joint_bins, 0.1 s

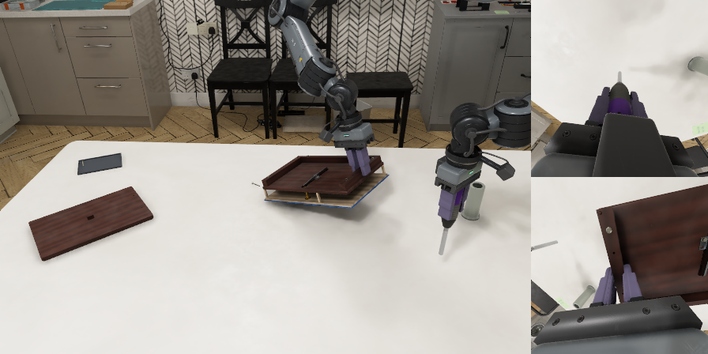R joints 15 43 -71 112 -49 -42 -68, 190 -85 156, -7 33 -94, 18 -93 -33, 17. L joints -35 11 -9 121 -39 -84 -37, 196 182 178, 0 0 -100, -100 0 0, 35. Torso joints 659. Base. Camera 1006 594 812, -50 -68 -54, -79 62 -5

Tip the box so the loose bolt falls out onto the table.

128 122 125 123 127 120 129 0 128 128 128 128 128 128 128 68 128 128 128 128
